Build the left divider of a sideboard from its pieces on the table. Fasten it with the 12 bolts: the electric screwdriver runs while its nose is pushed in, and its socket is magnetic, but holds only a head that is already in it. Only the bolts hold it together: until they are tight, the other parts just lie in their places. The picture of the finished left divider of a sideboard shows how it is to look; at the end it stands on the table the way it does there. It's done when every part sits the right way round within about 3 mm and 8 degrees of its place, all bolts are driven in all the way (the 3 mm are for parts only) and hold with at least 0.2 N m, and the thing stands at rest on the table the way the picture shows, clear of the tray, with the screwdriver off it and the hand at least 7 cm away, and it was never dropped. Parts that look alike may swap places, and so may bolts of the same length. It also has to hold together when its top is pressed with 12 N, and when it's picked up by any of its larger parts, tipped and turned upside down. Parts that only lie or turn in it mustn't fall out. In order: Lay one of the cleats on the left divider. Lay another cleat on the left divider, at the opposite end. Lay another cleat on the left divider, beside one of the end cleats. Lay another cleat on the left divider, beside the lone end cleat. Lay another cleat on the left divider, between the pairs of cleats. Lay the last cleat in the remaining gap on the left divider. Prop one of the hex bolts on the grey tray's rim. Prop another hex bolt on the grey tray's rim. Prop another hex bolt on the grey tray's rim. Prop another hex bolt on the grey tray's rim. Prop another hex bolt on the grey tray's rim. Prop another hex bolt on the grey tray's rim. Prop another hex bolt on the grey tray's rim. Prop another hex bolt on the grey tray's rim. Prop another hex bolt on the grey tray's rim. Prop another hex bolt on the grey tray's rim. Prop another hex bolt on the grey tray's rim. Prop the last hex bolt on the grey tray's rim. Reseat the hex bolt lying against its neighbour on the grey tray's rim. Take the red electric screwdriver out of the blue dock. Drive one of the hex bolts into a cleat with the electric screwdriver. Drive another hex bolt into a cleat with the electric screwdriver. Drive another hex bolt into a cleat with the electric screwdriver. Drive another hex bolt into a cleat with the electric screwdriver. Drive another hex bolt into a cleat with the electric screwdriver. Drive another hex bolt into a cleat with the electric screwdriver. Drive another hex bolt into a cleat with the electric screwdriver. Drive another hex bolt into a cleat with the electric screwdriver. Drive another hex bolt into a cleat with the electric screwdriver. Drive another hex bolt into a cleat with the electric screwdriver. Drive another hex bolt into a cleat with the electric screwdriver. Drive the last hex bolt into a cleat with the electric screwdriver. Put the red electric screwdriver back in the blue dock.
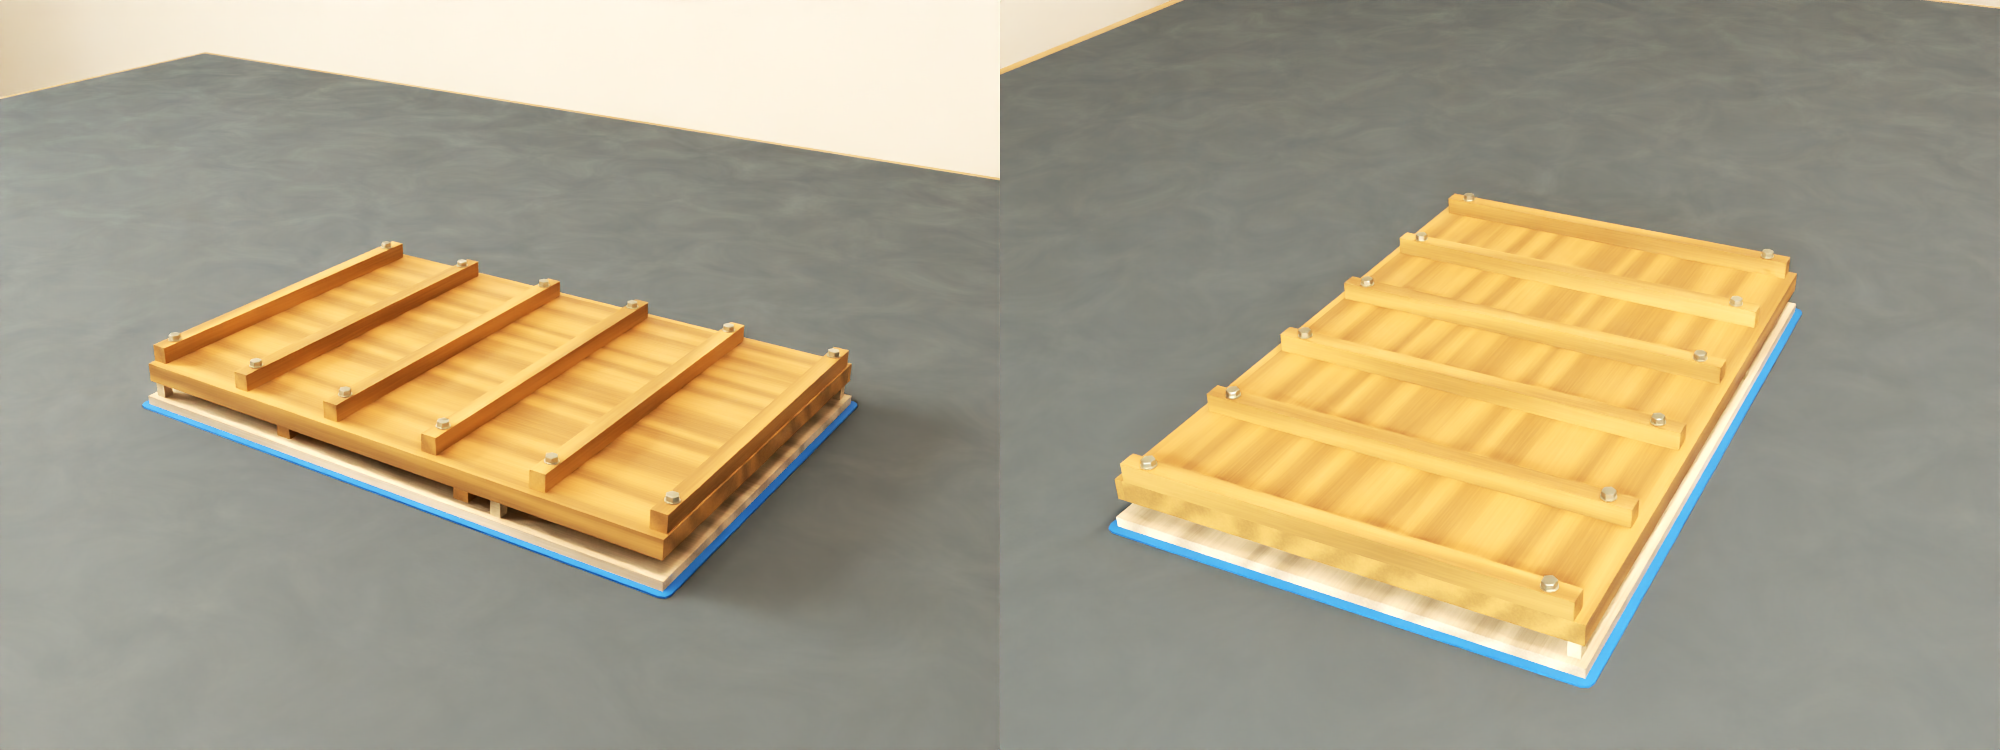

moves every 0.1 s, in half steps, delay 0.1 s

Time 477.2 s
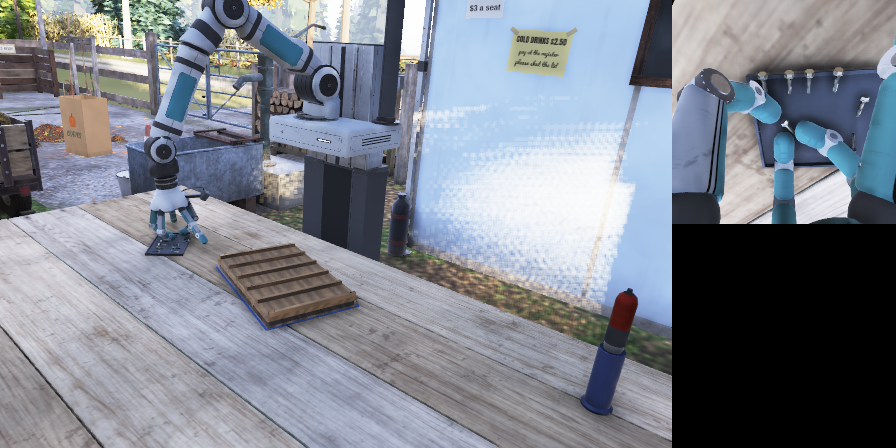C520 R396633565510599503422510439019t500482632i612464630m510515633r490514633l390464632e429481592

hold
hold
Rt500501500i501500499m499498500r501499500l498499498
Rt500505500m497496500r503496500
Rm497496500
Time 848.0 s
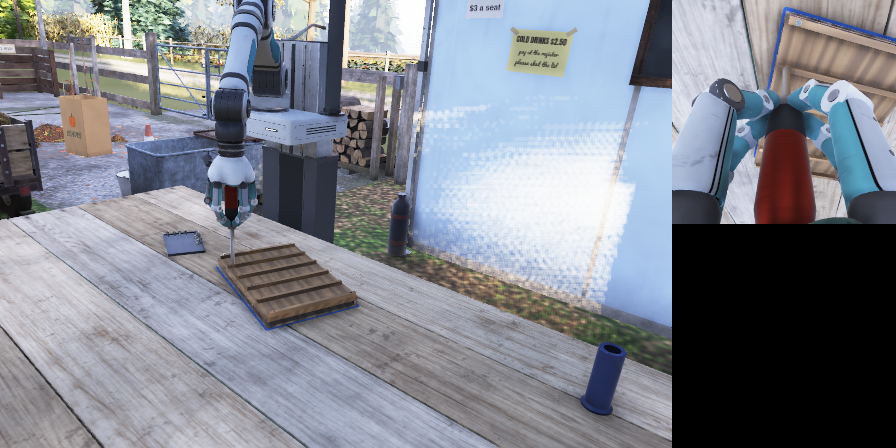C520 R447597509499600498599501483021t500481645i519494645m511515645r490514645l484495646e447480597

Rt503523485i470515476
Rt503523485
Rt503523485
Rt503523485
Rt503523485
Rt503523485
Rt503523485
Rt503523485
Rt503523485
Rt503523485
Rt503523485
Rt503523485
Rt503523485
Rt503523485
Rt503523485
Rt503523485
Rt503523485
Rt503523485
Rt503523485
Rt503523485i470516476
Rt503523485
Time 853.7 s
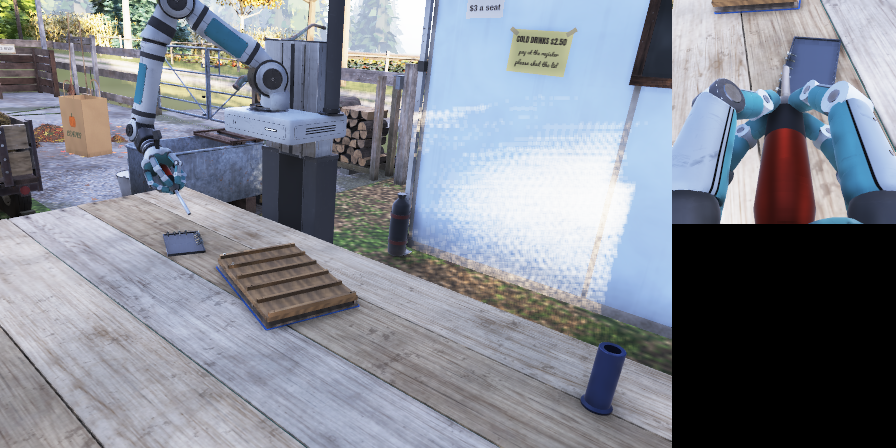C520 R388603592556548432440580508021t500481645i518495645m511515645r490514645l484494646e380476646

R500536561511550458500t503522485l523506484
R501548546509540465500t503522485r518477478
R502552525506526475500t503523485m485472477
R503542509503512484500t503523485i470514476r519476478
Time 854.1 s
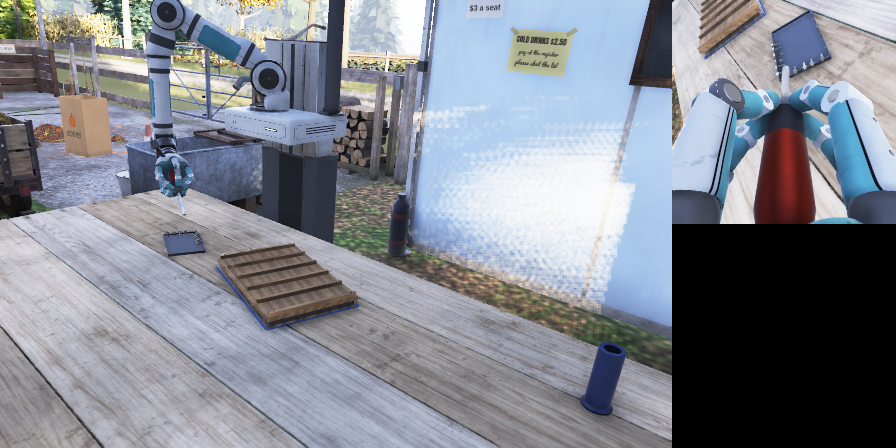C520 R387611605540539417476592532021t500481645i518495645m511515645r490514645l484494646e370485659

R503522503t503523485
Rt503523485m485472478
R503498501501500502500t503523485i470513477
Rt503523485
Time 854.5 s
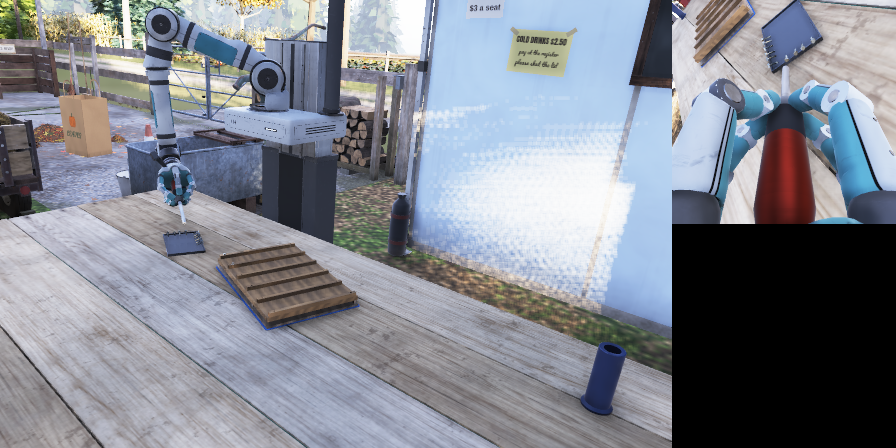C520 R387617606538537416485593534021t500481645i518495645m511515645r490514645l484494646e367492660

Rt503523485
Rt503523485
Rt503523485
Rt503523485
Rt503523485
Rt503523485
Rt503523485l523507485
Rt503523485m486472478
Rt503522485
Rt503522485l523506485
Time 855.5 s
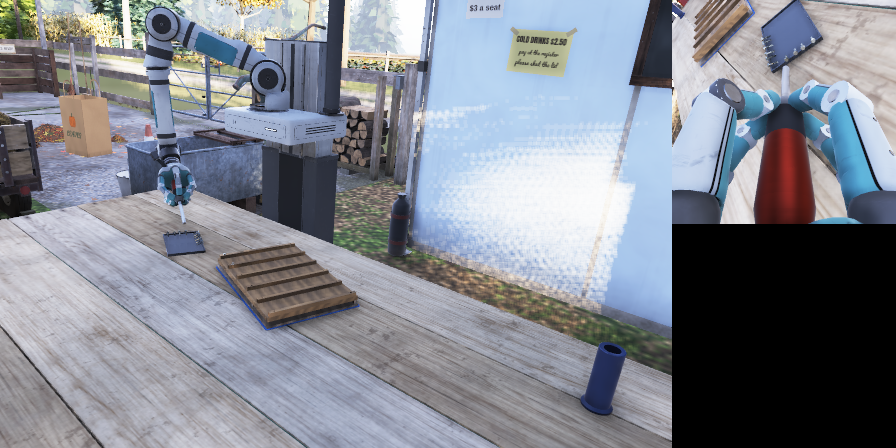C520 R387617606538538416484593535021t500481645i518494645m511515645r490514645l484495646e367492660

Rt503522485
Rt503523485
Rt503523485
Rt503523485
Rt503523485
Rt503523485
Rt503523485
Rt503522485
Rt503522485
Rt503522486
Rt503523485
Rt503523485
Rt503523486
Rt503523486
Rt503522486
Rt503522485i471513478m486474479r518477478
Rt503522485i472513479m487474480
Rt503522486r518477479l522505486
Rt503522486
Rt503522486m486473479
Rt503522486m487474480
Rt503521486
Rt503521486
Rt503521486
Rt503522486m486473479
Rt503522486
Rt503522486
Rt503522486m487474480
Rt503521486
Rt503521486
Rt503521486
Rt503522486i472514479m486473479
Rt503522486
Rt503522486
Rt503522486m487474480
Rt503521486
R501498502496496512500t503521486m487474481
R503498503488492527500t503521486m487474480
R503498503489492523500t503522486m486473479
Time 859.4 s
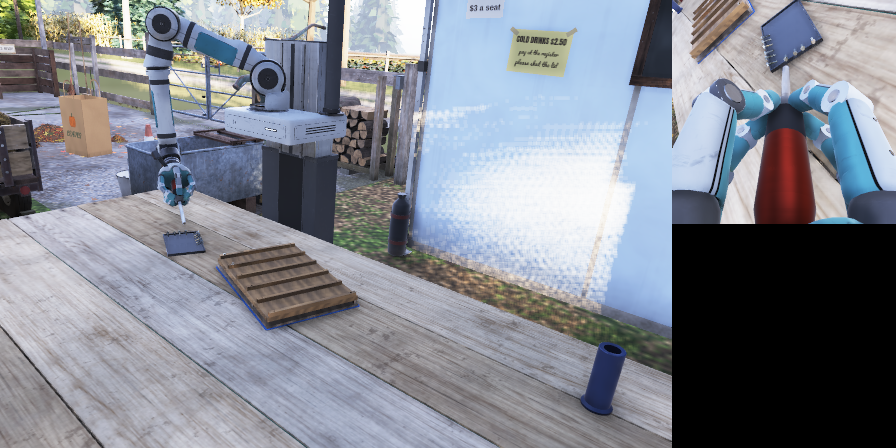C520 R387617606537538416478592532021t500481645i519494645m511515645r490514645l484495646e367492660

Rt503522486
Rt503522486
Rt503521486m487474480
Rt503521486
Rt503521486
Rt503521486m486473479
Rt503522486
Rt503522486
Rt503522486m487474480
Rt503521486
Rt503521486i472513479
Rt503521486
Rt503521486m486473479
Rt503522486i471514478
Rt503522486
Rt503522486i472513479m487474480
Rt503521486
Rt503521486
Rt503521486
Rt503522486m486473479
Rt503522486i471514478
Rt503522486
Rt503521486i472513479m487474480
Rt503521486i473513480
Rt503521486i472513479
Rt503522486i471514478m486473479
Rt503522486
Rt503522486i472514479
Rt503521486i473513480m487474480
R504498492t503521486
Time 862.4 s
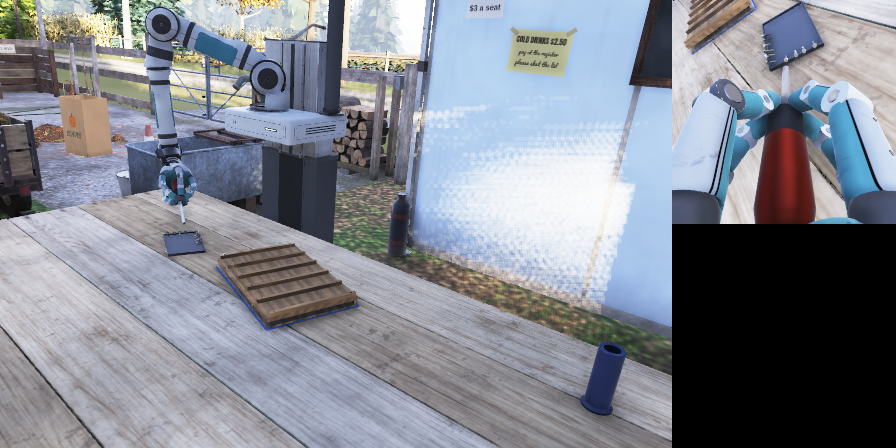C520 R387617607537538415471591528021t500481645i519494645m511515645r490514645l484495646e367492660

R508500480t503521486i472513479
R510502480501500502500t503522486i471514478m486473479
R507500485t503522486
R505498490t503522486i472514479
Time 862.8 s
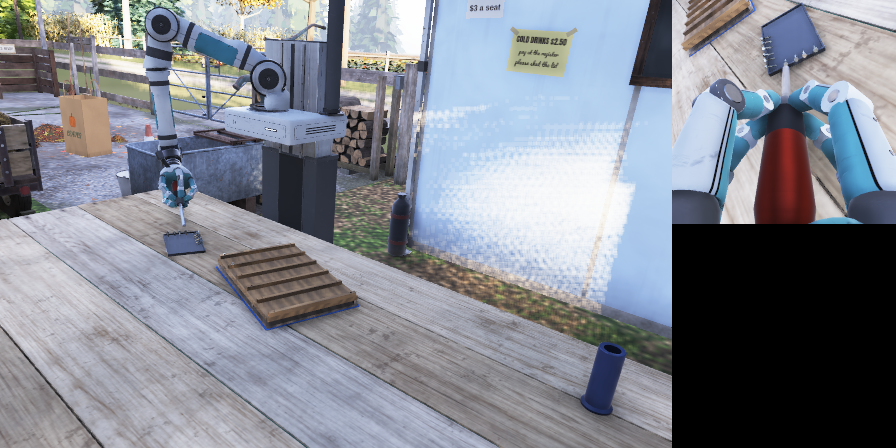C520 R388618603537538415470591528021t500481645i519494645m511515645r490514645l484495646e367492657

R502500495t503521486i473513480m487474480
R501500497t503521486
R501498497t503521486i472513479
R501498497t503522486i471514478m486473479
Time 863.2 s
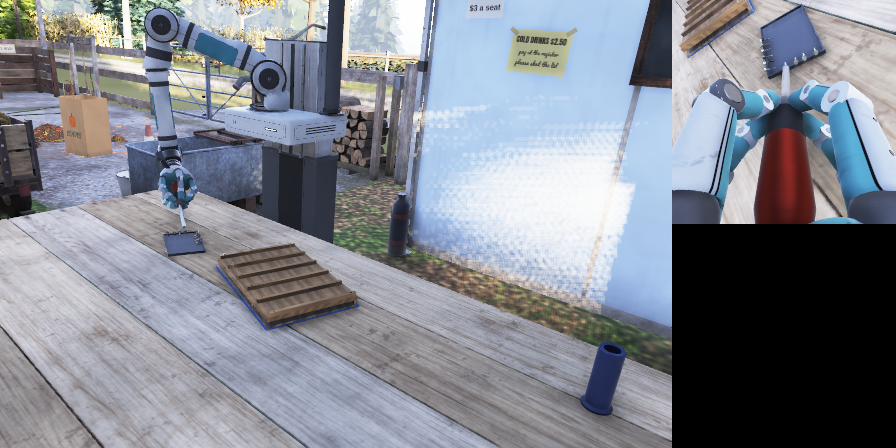C520 R389618601537538415470591528021t500481645i519494645m511515645r490514645l484495646e367492655

Rt503522486
Rt503522486i472514479
Rt503521486i473513480m487474480
Rt503521486
Rt503521486i472513479
Rt503522486i471514478m486473479
Rt503522486
Rt503522486
Rt503522486i472513479m487474480
Rt503521486i473513480
R503498501t503521486
R504500499t503521486i472514479
R505502496t503522486i471514478m486473479
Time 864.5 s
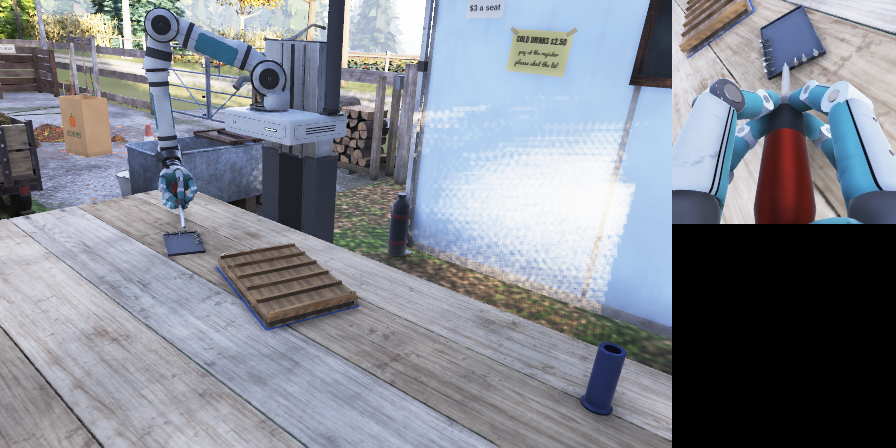C520 R389618601537538415470591528021t500481645i519494645m511515645r490514645l484495646e367493655

R503502497t503522486
R504502499t503522486i472513479
R504502499t503521486i473513480m487474480
R505502496t503521486
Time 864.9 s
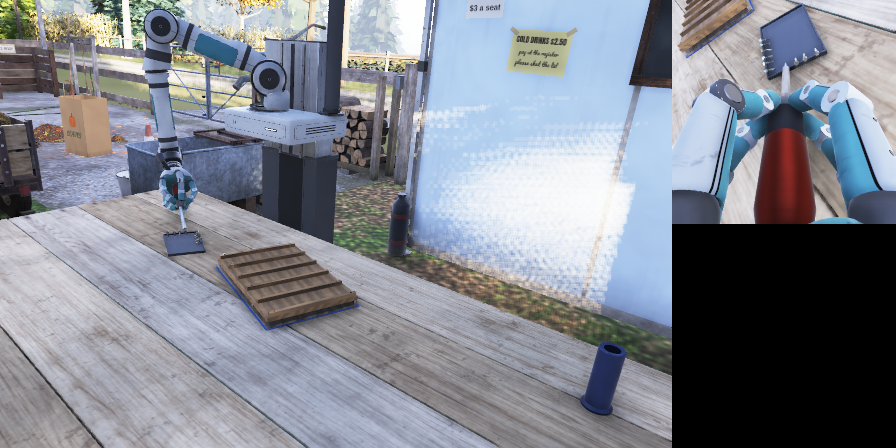C520 R389619600537538415470591528021t500481645i519494645m511515645r490514645l484495646e367493654

R505500496t503521486i472514479
R505500496t503522486i471514478m486473479
R503502497t503522486
R503502497t503522486i472513479
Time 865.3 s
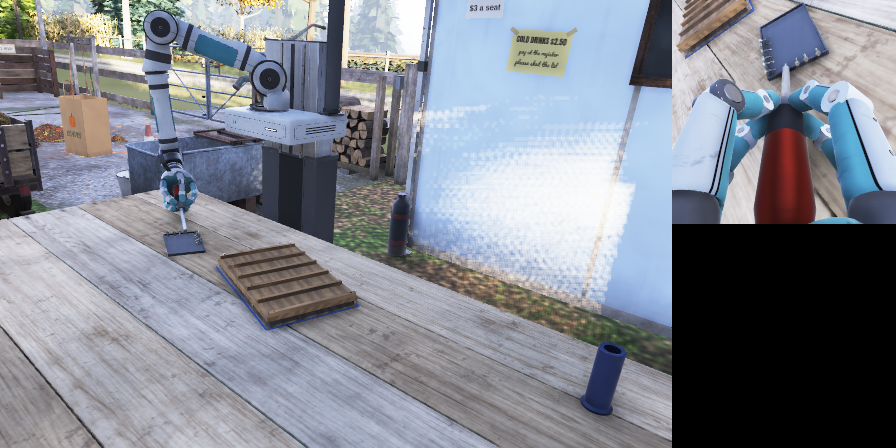C520 R390620599537538415470591528021t500481645i519494645m511515645r490514645l484495646e367494652

R504500499t503521486i473513480m487474480
R504502499t503521486
Rt503521486i472513479m486473479
R505500496t503522486m485472478
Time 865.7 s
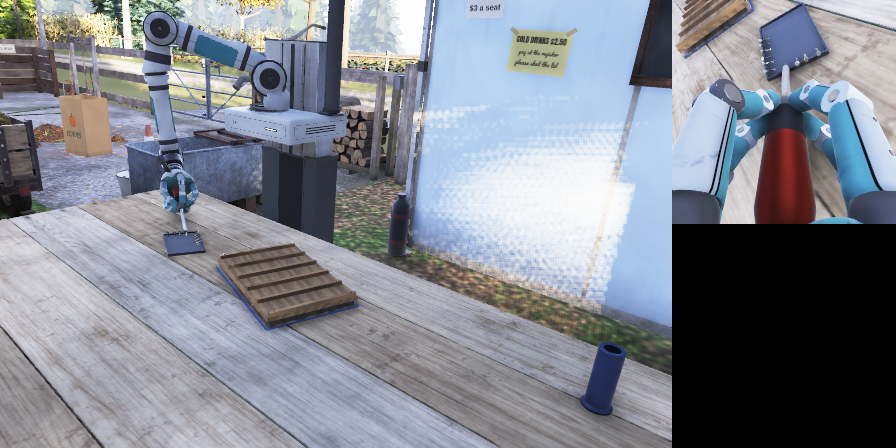C520 R390620599537538415470591528021t500481645i519494645m511515645r490514645l484495646e367495652

R505500496t503522486i471514478m485472477
Rt503522486m486473479
Rt503522486i472514479
Rt503522486i473513480
Rt503522486
Rt503522486i472514479
Rt503522486
Rt503522486
Rt503522486
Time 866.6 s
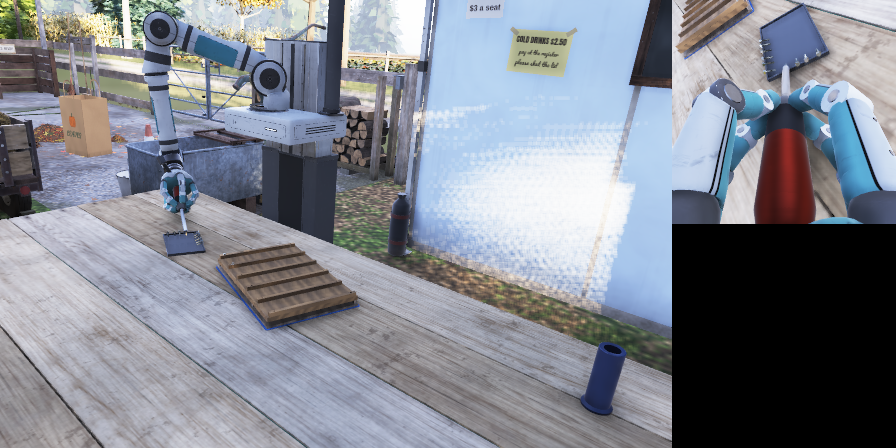C520 R390620599537538415470591528021t500481645i519494645m511515645r490514645l484495646e367495652

Rt503522486
Rt503522486
Rt503522486
Rt503522486
R505502496t503522486
R504504494t503522486
R506504494t503522486i473513480
R506504492t503522486
Rt503522486
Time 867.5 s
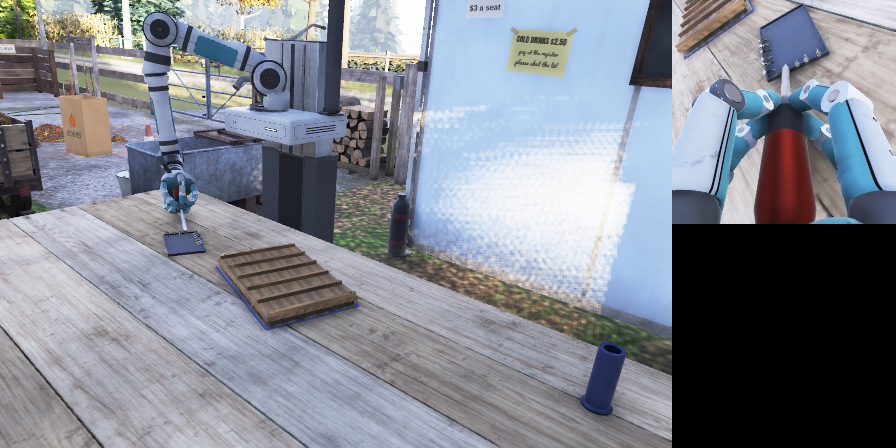C520 R391621598537537415470591527021t500481645i519494645m511515645r490514645l484495646e367496651

Rt503522486
Rt503522486
Rt503522486
R504500499t503522486
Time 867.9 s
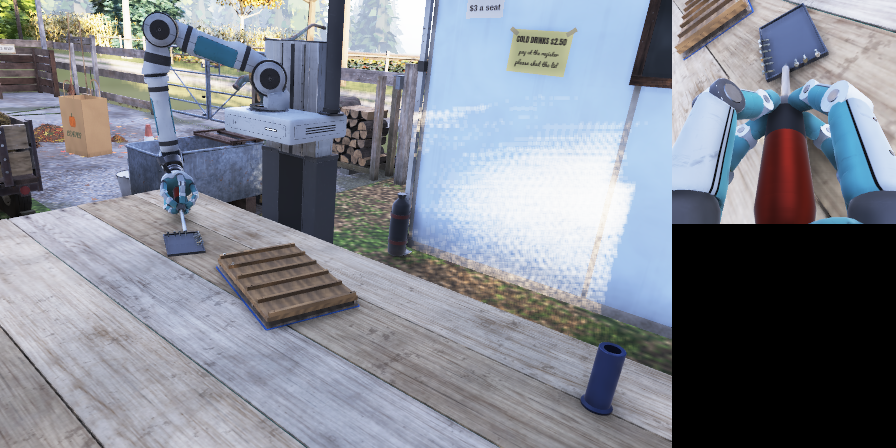C520 R391621598537537415470592527021t500481645i519494645m512515645r490514645l484495646e367496651

R501498502t503522486i473514480m485473478
R499494504t503522486
R500488506t503522486i472514479m486474479
R500482506t503522486m486474480
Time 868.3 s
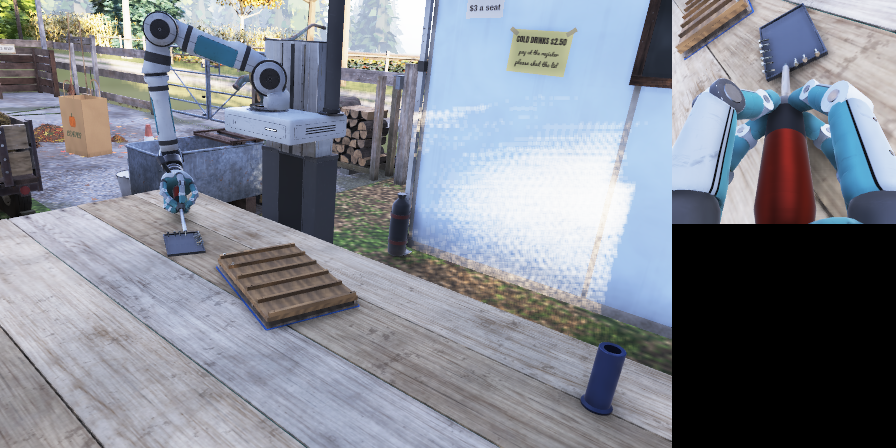C520 R390620598537537415470591527021t500481645i519494645m512515645r490514645l484495646e367495652

R498474507t503522486
R498472507t503521486
R500470506t503521486
R502478506t503521486m486474479
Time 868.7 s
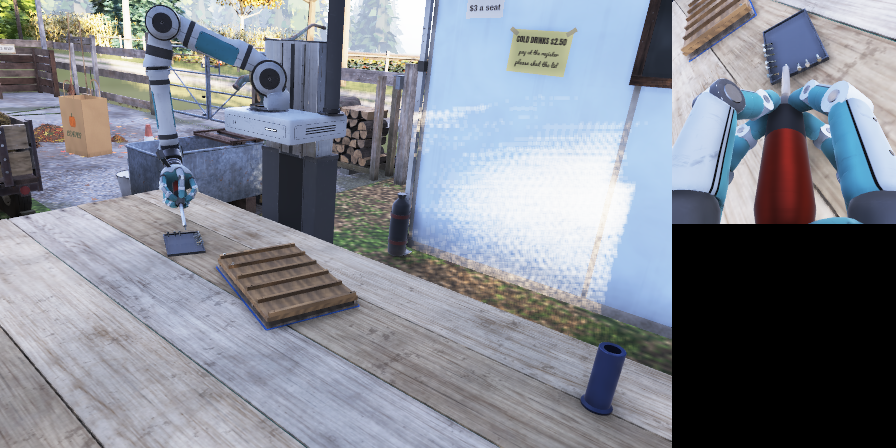C520 R390616599537538415470591528021t500481645i519494645m511515645r490514645l484495646e369490653

Rt503522486m486473478
Rt503522486i471514478r518477478
Rt503522486m486473479
Rt503522486i472514479m486474480
Rt503522486
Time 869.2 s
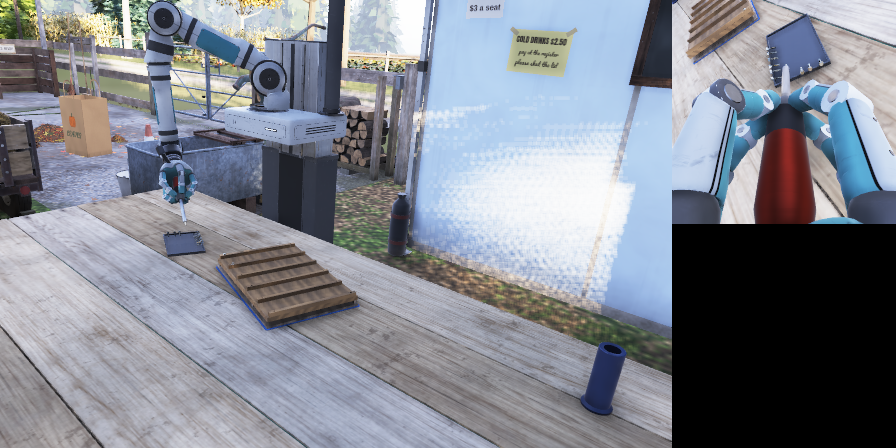C520 R390613600537538415470591528021t500481645i519494645m511515645r490514645l484495646e370488654

Rt503522486
Rt503522486m486474479
Rt503521486
Rt503521486
Rt503522486
Rt503522486i471514478m486473478
Rt503522486
Rt503522486i472514479m486474479
Rt503522486m486474480
Rt503522486
Rt503522486m486474479
Rt503521486
R500494500500498500500t503521486
R498470488501488504500t503522486
R495446468501476510500t503522486i471514478m486473478
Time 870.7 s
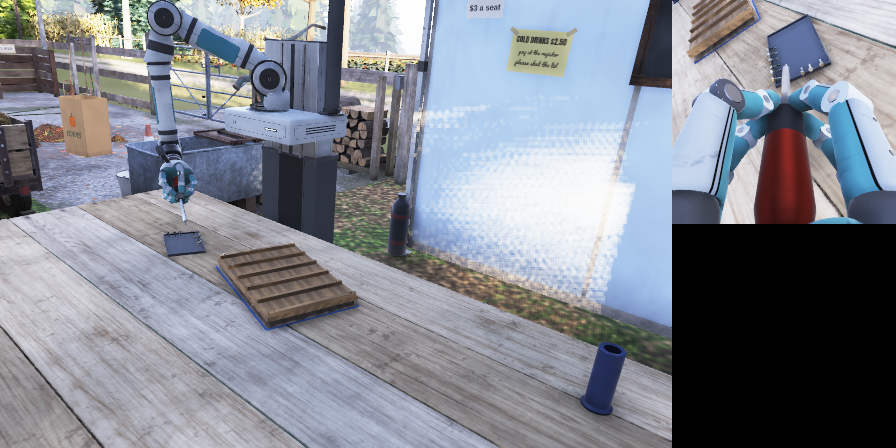C520 R390612600538538416470591528021t500481645i519495645m511515645r490514645l484495646e370488654

R499450435503458514500t503522486
R504468406505444515500t503522486i472513479m486474479
R509476391508442516500t503522486m486474480
R518476392511444520500t503522486
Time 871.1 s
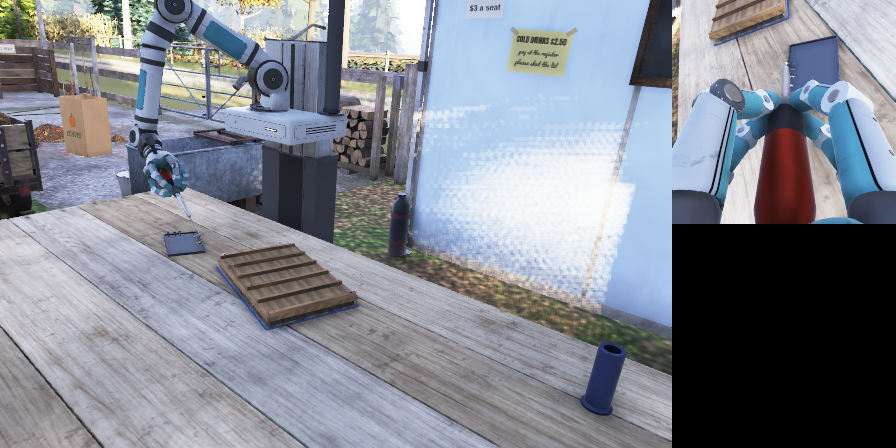C520 R390604584560546434452586517021t500481645i519494645m511515645r490514645l484495646e380478642

R526474398510448522500t503522486m486474479
R533470398510454522500t503522486
R538470400510458522500t503521486
R543474403510460524500t503521486
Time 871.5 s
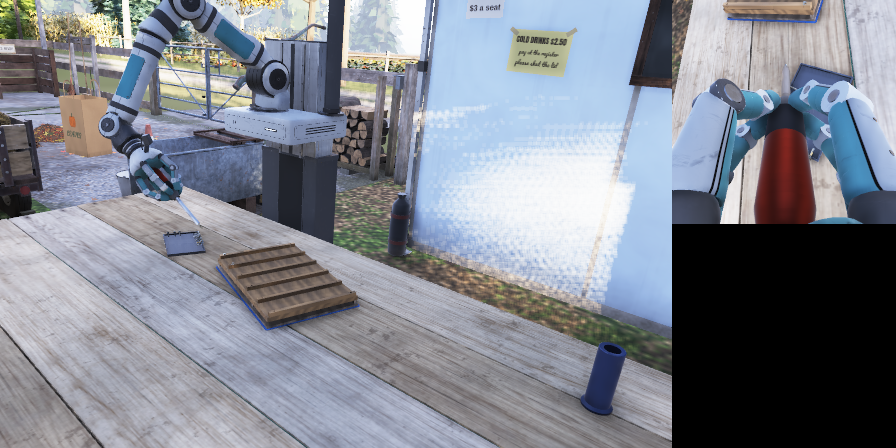C520 R397599561571561465435576502021t500481645i519494645m511515645r490514645l484495646e392476624

R551476407508462525500t503522486
R556476409507466527500t503522486i471514478m485473478
R559474414508470529500t503522486
R563472417506472530500t503522486m486474479
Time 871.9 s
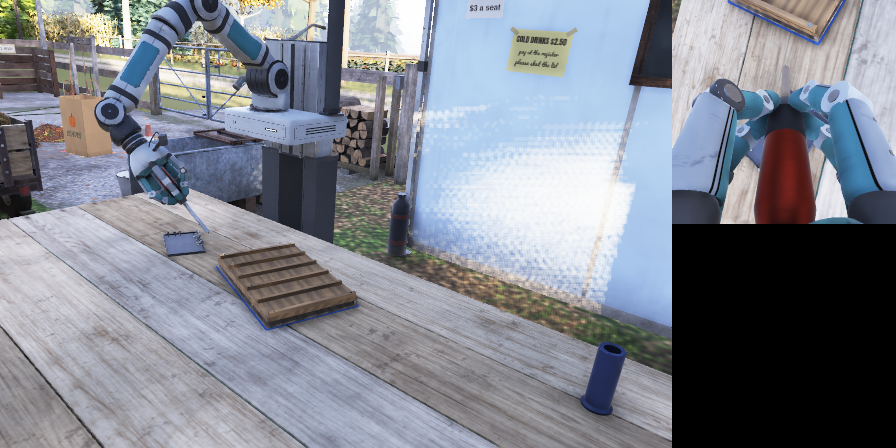C520 R408595541564576489423562487021t500481645i519494645m511515645r490514645l484495646e406477612

R568474420504474530500t503522486i472513479m486474480
R570476421504476530500t503522486
R573476424502478531500t503522486m486474479
R577478427499482534500t503522486
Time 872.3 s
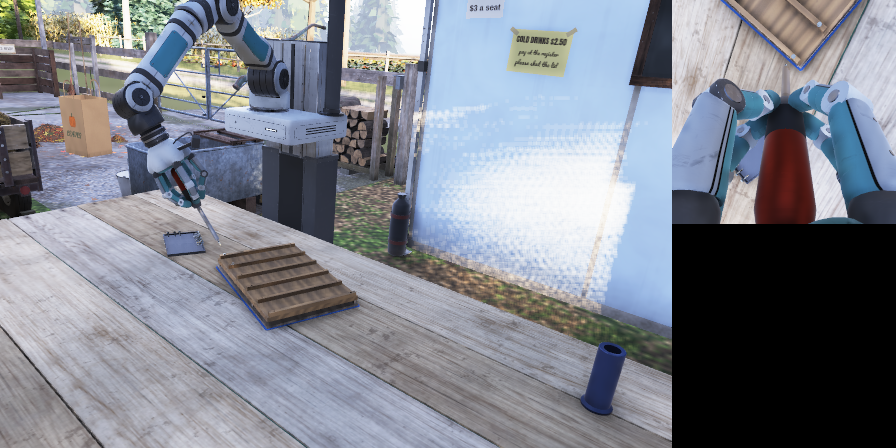C520 R421591525548588503415547475021t500481645i519494645m511515645r490514645l484495646e421478603

R582480432497484535500t503521486
R587482434495486535500t503521486
R588484436493490534500t503522486m486473479
R586488441492492532500t503522486i471514478m485473478
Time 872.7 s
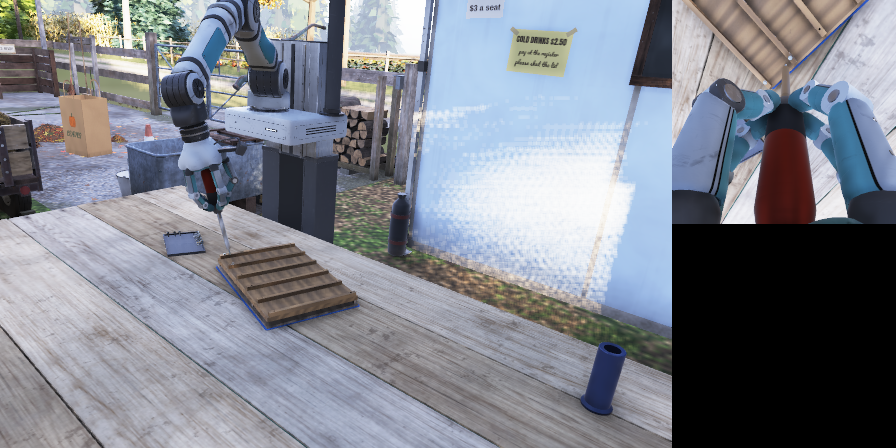C520 R441587508519598506410520462021t500481645i519494645m511515645r490514645l484494646e437482597

R567496456491494524500t503522486r519477478
R545506470493496515500t503522486i472513479m486474479
R522506484496498508500t503522486
R510502492499498504500t503522486
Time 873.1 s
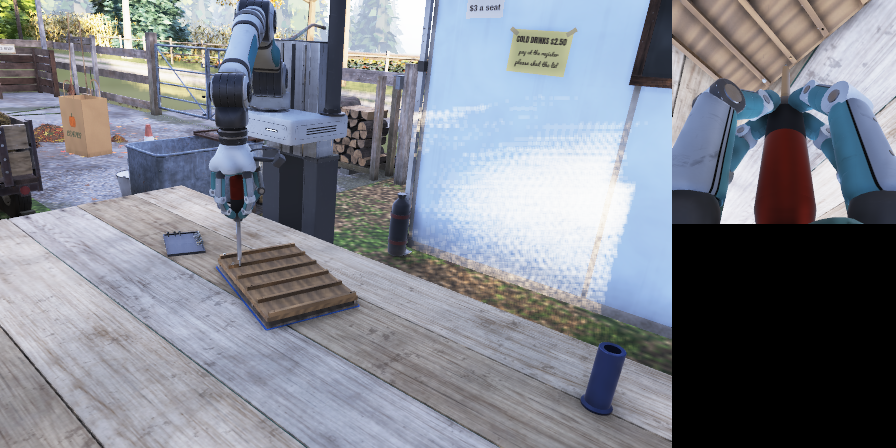C520 R453588498503600502409504458021t500481645i519494645m511515645r490514645l484494646e448487593

R504500499t503522486m486473479
R504498501498500501500t503522486
Rt503522486
R501496502t503522486m486474479
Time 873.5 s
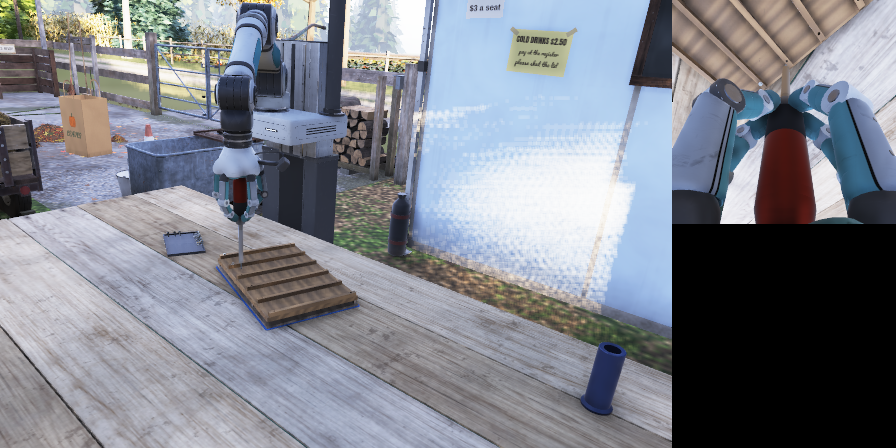C520 R454589497501600502410502457021t500481645i519494645m511515645r490514645l484495646e450489592

Rt503521486
Rt503521486
Rt503522486
Rt503522486m485473478
Rt503522486
Rt503522486m486473479
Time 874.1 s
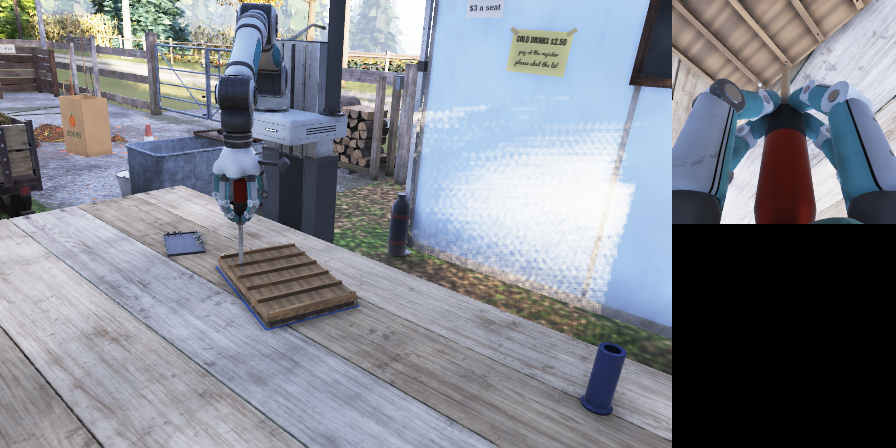C520 R455589497501600502410502457021t500481645i519494645m511515645r490514645l484495646e450490592

Rt503522486m486474479
Rt503522486
Rt503522486
Rt503522486
Rt503522486
Rt503522486
Rt503522486
Rt503522486
Rt503522486
R501502504t503521486
R501508504t503521486
R501510502t503522486
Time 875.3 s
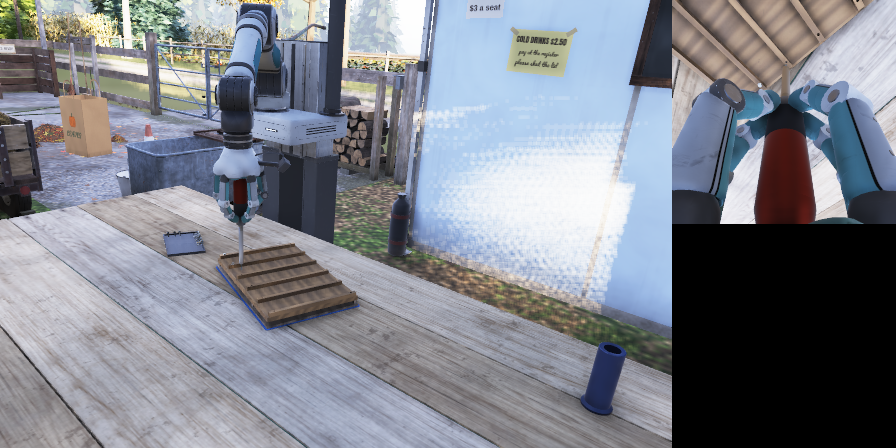C520 R455590497501600502410502457021t500481645i519494645m511515645r490514645l484494646e450490592

R501508502t503522486m485473478
R501510504t503522486
R501508504t503522486m486473479
R501504502t503522486m486474479r518477478
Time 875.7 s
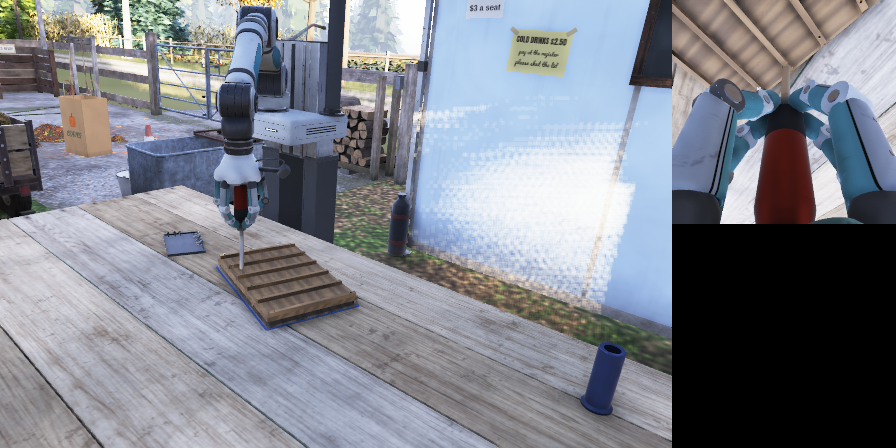C520 R455593497501600502410502457021t500481645i519494645m511515645r490514645l484495646e450491591

Rt503522486
Rt503522486
Rt503522486m486473479
Rt503522486
Rt503522486
R499496504t503522486m486474479
R499500503t503522486
R499502503t503522486
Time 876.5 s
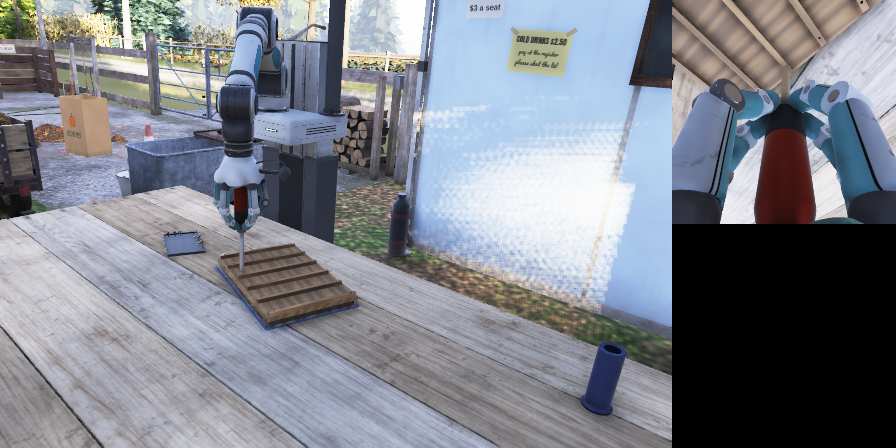C520 R455593497501600502410502457021t500481645i519494645m511515645r490514645l484494646e450492591

R499506504t503522486
R499506504t503522486
R499506504t503522486m485473478
R499508504t503522486
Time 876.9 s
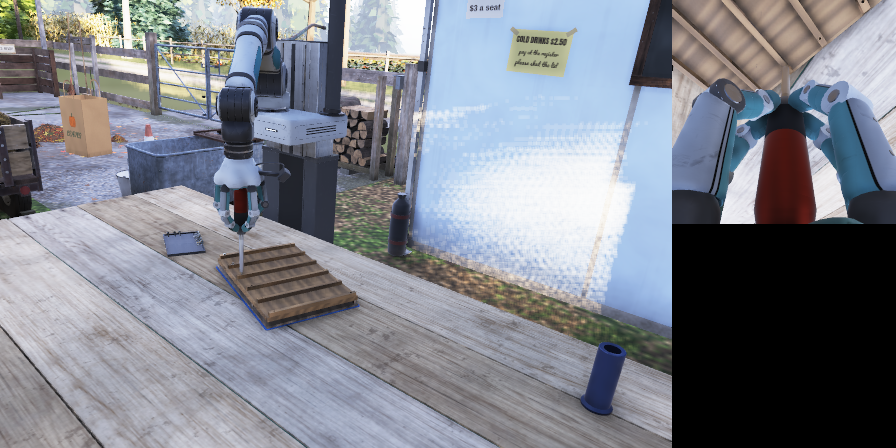C520 R455594497501600501410502457021t500481645i519494645m511515645r490514645l484494646e450492590

Rt503522486
R499506504t503522486i471513479m486473479
Rt503522486
R499506504t503522486i472513479
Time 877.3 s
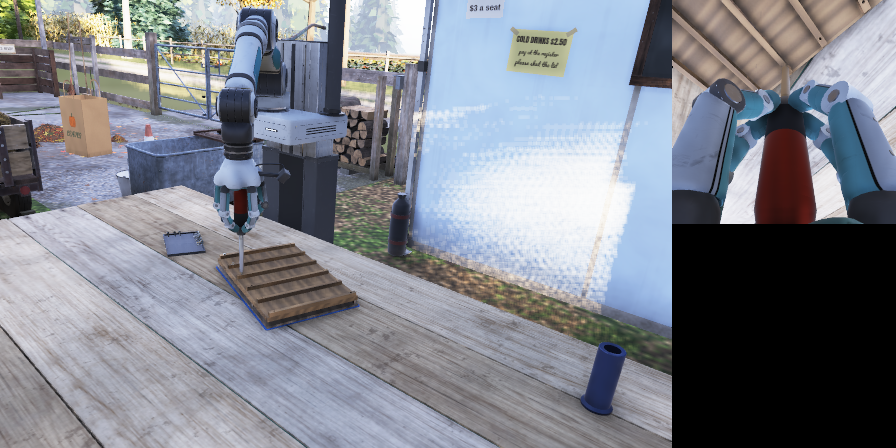C520 R455595497501600501410502457021t500481645i519494645m511515645r490514645l484494646e450493590

Rt503522486
R499506504t503522486
Rt503522486
Rt503522486m485473478
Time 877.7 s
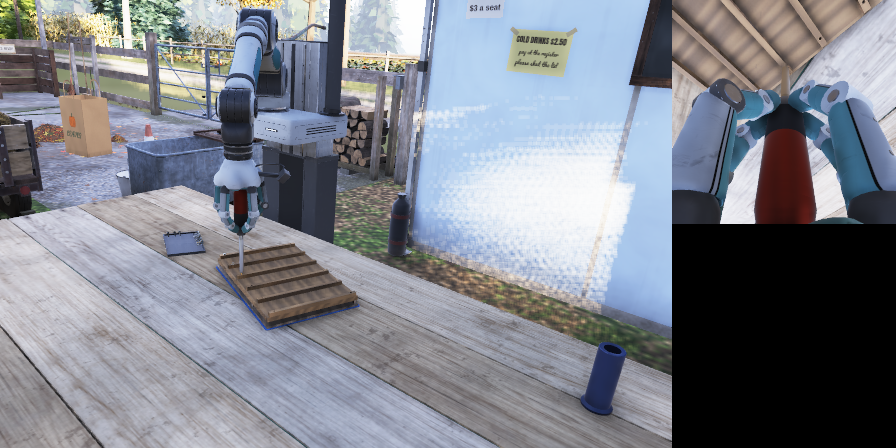C520 R455595496501600501410502457021t500481645i519494645m511515645r490514645l484494646e450493590

Rt503522486
R500506506t503522486r518477479
R500508506t503522486m486473479
Rt503522486m486474479
